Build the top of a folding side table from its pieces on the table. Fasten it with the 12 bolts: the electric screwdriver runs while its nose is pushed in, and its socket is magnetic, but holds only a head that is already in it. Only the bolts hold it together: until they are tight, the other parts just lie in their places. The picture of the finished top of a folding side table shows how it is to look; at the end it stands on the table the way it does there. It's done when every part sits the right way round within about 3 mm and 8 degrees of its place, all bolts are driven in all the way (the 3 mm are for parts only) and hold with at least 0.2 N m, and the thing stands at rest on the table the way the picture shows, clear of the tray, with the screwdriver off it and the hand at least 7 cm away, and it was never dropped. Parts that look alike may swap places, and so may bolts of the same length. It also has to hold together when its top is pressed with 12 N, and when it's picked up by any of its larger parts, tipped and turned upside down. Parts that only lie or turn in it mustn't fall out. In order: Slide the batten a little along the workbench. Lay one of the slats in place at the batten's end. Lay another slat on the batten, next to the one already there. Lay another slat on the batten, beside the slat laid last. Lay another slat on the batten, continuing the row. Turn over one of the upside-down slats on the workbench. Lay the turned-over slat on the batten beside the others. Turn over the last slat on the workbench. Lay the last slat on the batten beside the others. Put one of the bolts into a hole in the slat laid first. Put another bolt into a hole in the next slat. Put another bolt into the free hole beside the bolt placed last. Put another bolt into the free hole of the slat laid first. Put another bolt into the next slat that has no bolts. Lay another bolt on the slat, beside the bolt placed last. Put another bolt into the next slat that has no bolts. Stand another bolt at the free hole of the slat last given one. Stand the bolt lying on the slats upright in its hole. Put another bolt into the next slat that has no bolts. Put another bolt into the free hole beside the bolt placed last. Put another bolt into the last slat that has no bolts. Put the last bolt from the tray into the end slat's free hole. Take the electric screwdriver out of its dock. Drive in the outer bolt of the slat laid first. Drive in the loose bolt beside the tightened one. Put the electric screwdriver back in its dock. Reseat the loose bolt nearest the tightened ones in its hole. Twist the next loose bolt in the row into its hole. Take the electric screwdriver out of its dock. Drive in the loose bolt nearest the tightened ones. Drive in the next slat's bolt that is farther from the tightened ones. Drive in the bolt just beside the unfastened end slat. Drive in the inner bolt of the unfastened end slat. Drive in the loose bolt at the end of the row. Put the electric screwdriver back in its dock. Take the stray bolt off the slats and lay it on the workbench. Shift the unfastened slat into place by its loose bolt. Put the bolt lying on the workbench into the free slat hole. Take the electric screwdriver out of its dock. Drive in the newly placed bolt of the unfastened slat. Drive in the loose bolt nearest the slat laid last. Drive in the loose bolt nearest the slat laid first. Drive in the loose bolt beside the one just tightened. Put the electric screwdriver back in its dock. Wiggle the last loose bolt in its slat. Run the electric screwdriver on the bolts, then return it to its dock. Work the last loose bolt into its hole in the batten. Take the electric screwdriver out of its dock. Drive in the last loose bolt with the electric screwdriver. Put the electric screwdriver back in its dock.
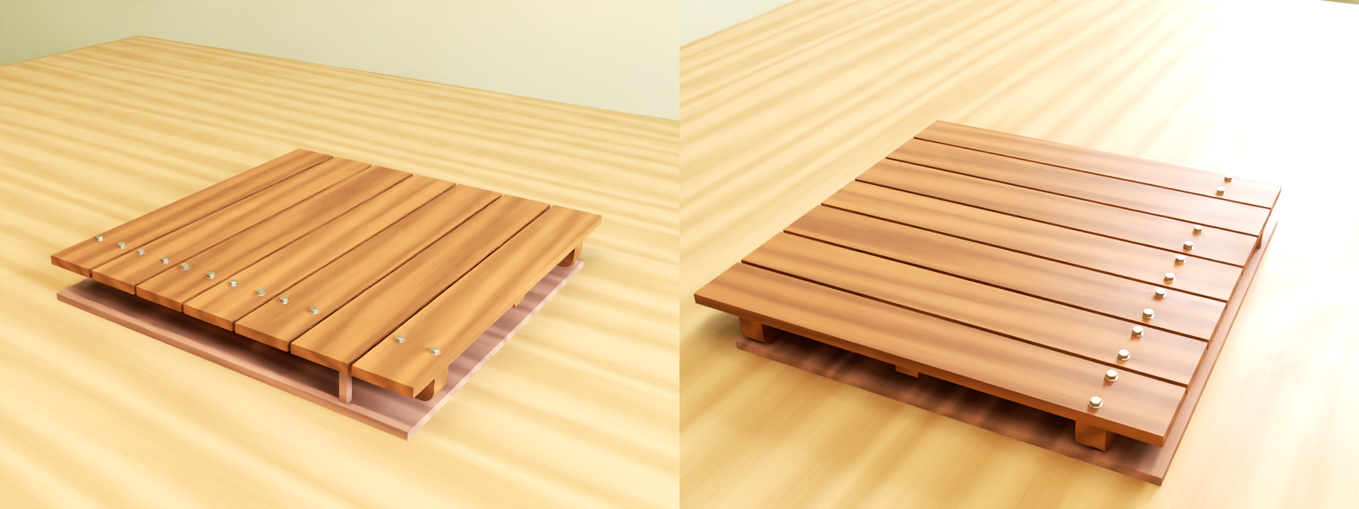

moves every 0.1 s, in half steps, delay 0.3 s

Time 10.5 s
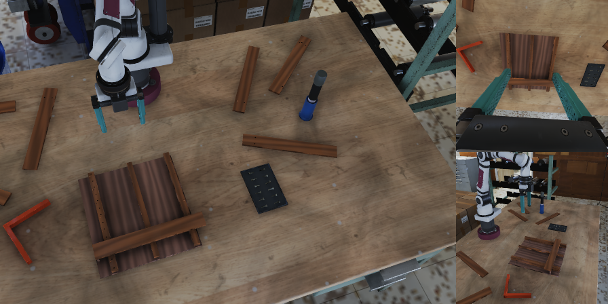C558 R459723402502600501595498531080

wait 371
R500502498
R501508494
R502516487498500500493
R504528477498498500500
R504542469498498500485
R507558460498498500500
R508568456496498501492
R508576454496498501500
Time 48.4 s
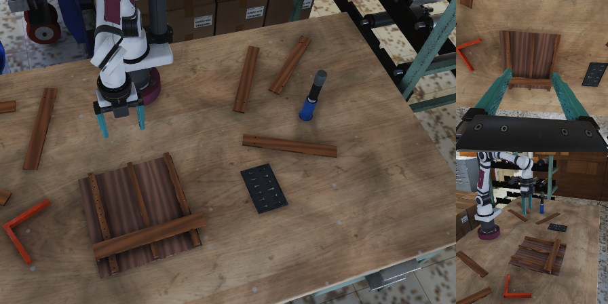C558 R460728398502600501595498532067

R511582457498498500495
R511584461
R512586467
R511590474498500498500
R509590480500500498500
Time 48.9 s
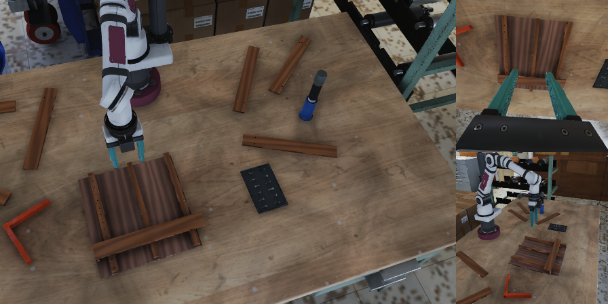C558 R462748387501600500594499534052

R508584486
R506576491500500500503
R505562495
R504546497500500498500
R502530500500500498495
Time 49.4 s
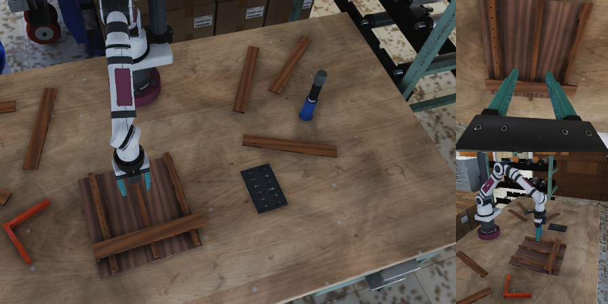C558 R465772382502600501594498534052

R502516500
R500508500
R500502500
hold
hold
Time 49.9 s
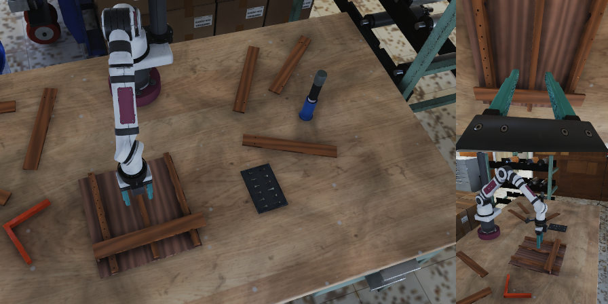C558 R466781381502600501594497534050

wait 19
R500504500500500500491
R502514500
R504526499500500502480
R504540499
R502542500498500500493
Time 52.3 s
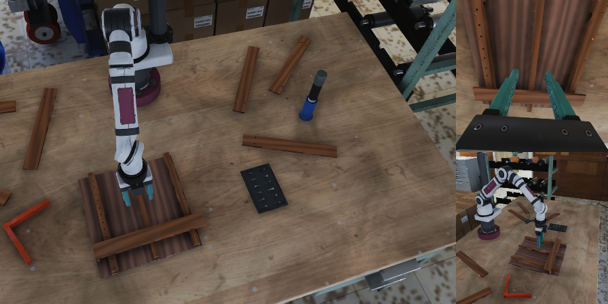C558 R466782381502600501594498534050

R500536502
R500528502
R500518500
R500510500
hold
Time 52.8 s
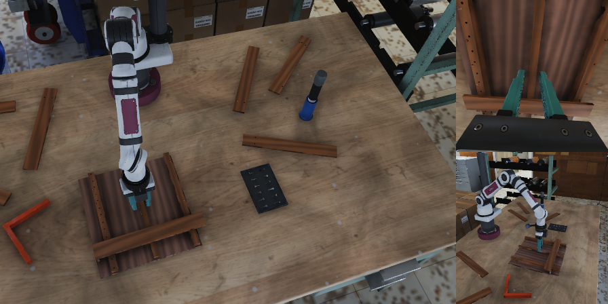C558 R466791381501600501594498533028

hold
hold
R500498500500500500472
hold
hold
hold
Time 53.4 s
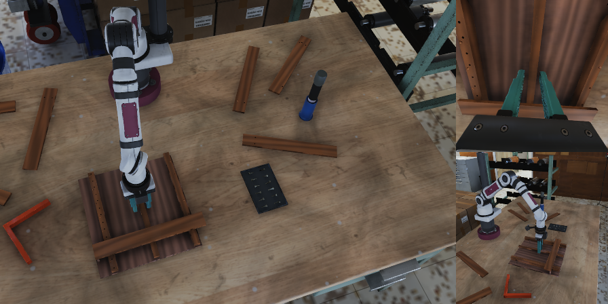C558 R466793381501600501594498533028

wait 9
R498500502
R499500506
R498500511
R499500514
R499500518502500500500
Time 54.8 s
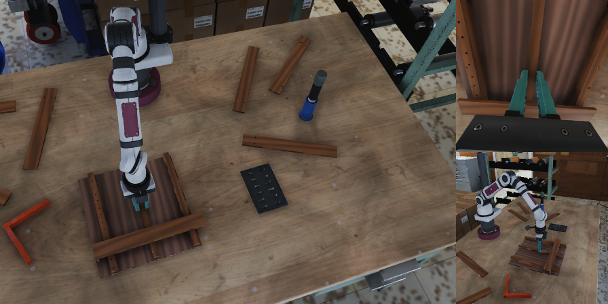C558 R466793382502600500594498534015

R500500520
R498500521
R497500519
R499500514
R500500510
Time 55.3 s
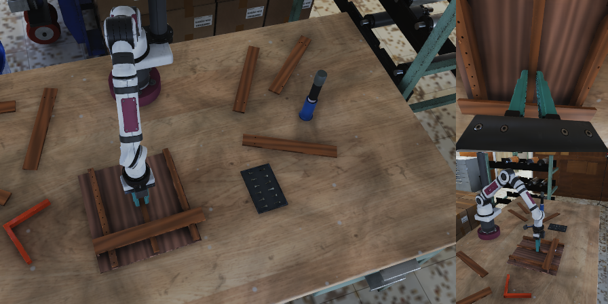C558 R466793386502600500594498534015

R499500508
hold
hold
hold
hold
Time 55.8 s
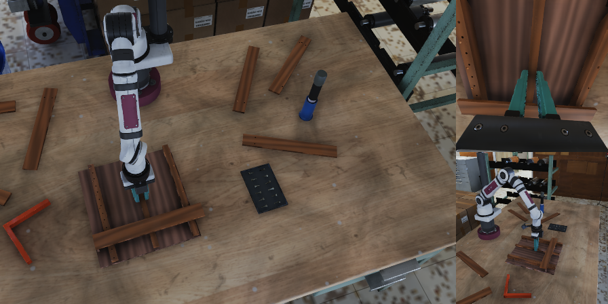C558 R466793388502600501594498534015

hold
R500500500500500500515
hold
hold
hold
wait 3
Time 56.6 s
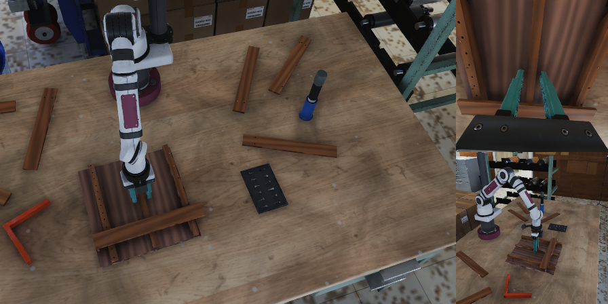C558 R466793388502600501594498534030

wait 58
R500498500
R500494500
R500488502
R500480502
R504472499500502500504
R513468496500508500500
R529468493500514500500
R545472490500522500500
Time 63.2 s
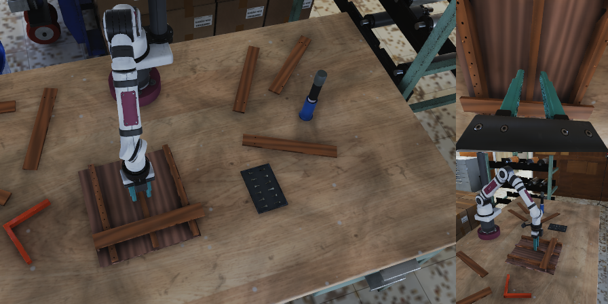C558 R466790389502600501594498534030

R561478489498530500505
R579484490498538498500
R594488491497544496504
R601490496499546496500
R602492502499546496504
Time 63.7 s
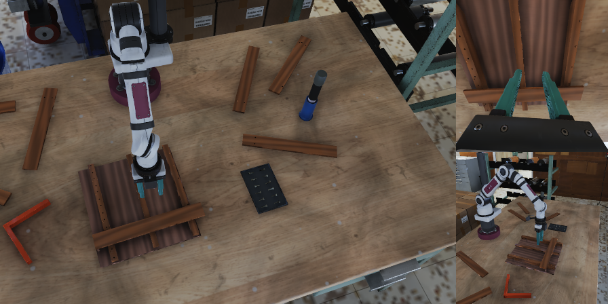C558 R477782387501600499599499514039

R601494508497546496500
R602496514497546496505
R601498520499546496500
R600498525501546494504
R599498529499546494500
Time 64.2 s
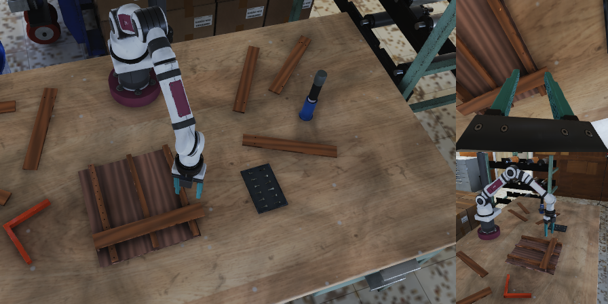C558 R504780388501600497596498471052

R596498535499544496504
R595500542501544496500
R594502548501544496503
R589502553501544496500
R586504558501544496500
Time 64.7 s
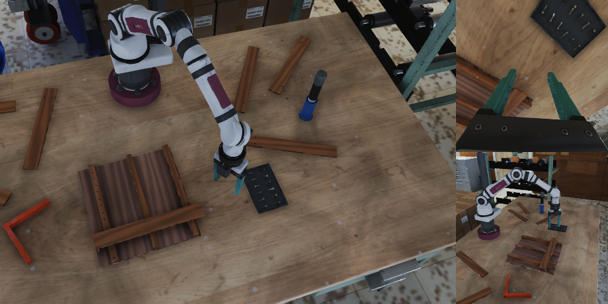C558 R530779396502600496575496434060

R582504562502544498500
R579506565504544497500
R573508568504542497500
R572508572502542498504
R568510575502542498500
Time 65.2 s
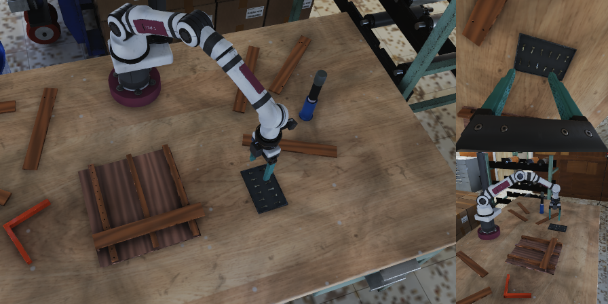C558 R553780412501600497542497409063

R562512574502540500500
R553516570502536500497
R541518560502530498500
R531518547502522498500
R520516533502514500500
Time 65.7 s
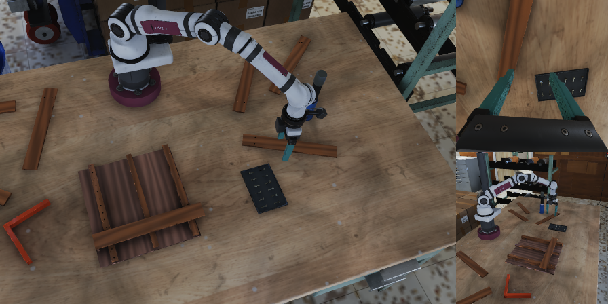C558 R570782432500600498504498400067

R511514516502508500500
R505512507
hold
hold
hold
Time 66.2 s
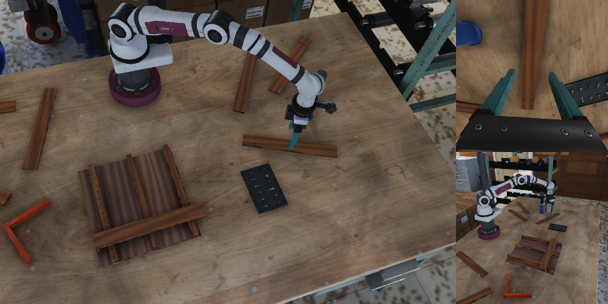C558 R576787442500600499489499401064

hold
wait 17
R500504500500500500495
R502512500
R504524501498500500490
R506538501
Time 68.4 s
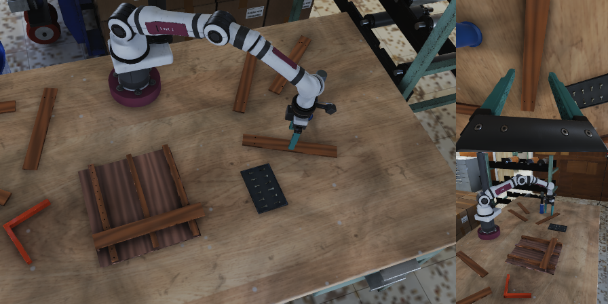C558 R576787442500600499489499401064

R504540501
R502532500
R502524500
R502516500
R502508500500500498503
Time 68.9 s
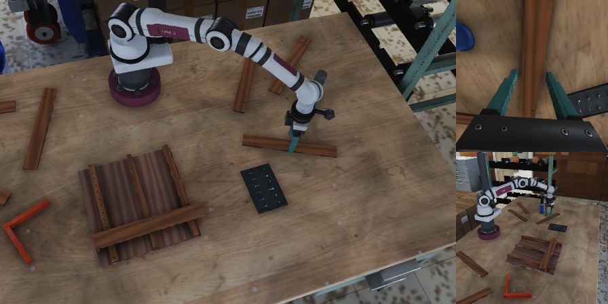C558 R577796442499600498489498401054

hold
hold
R500500500500500500496
hold
hold
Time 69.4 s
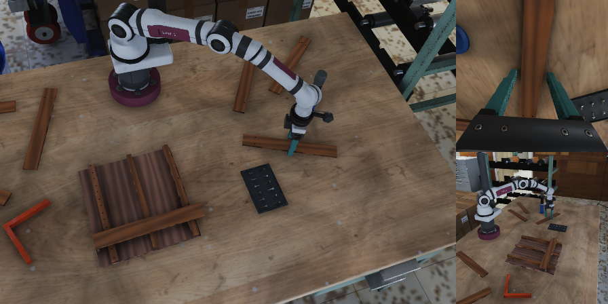C558 R578798442500600498489498401057

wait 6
R500500500500500500493
hold
R500500500500500500493
R500500500500500500493
hold
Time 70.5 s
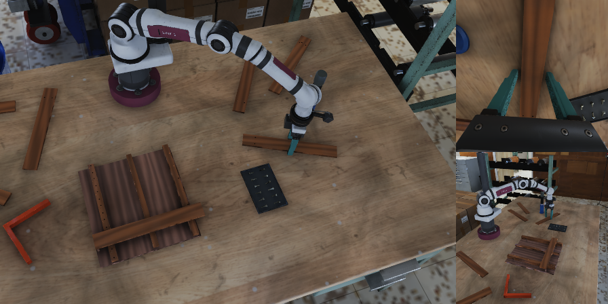C558 R578798442500600498489498401046

R500500500500500500493
hold
hold
hold
hold
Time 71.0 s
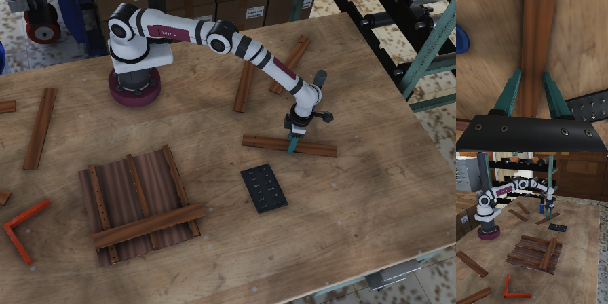C558 R578798442500600498489498401041

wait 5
R500496500
R500490500
R500482500
R500474500
R500468498
R499460494
R493458483500498502500
R484462468500496502500
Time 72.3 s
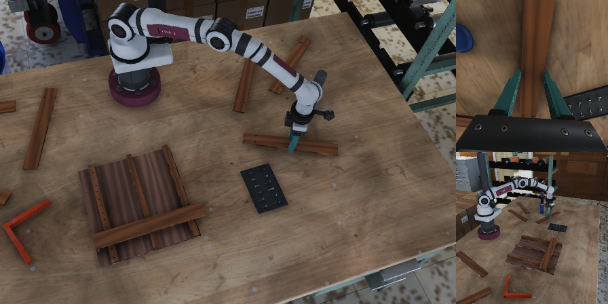C558 R578794442500600498489498401041

R475468452500494500500
R468474435500494500500
R457482422500492502500
R450486414500490502500
R443488411500490500500
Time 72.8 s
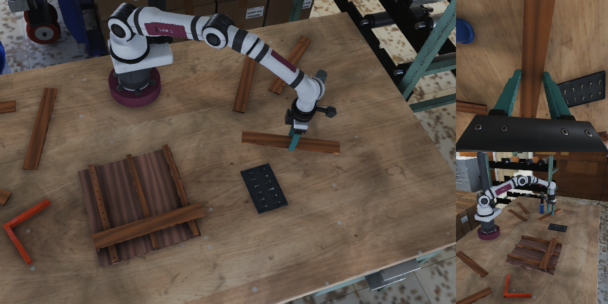C558 R574784433501600498492499400041

R439490409498490500500
R436490414498490500500
R432490417498490500500
R428492417498490502500
R427494420498490502500
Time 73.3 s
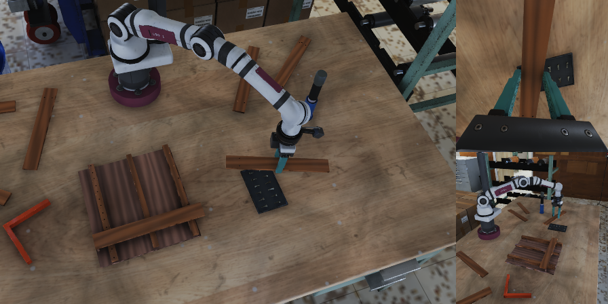C558 R560780409501600499501499400041

R421494425500490500500
R418494431500490500500
R417494434498490502500
R415496436498490502500
R410498441500490500500
